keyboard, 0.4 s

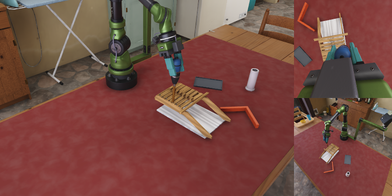R 122 526 930, 28 91 -30, -69 -2 -72, 40. Camera 771, 0 58 82, 100 -1 0

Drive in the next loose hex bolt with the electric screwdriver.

> f3 w1 x40
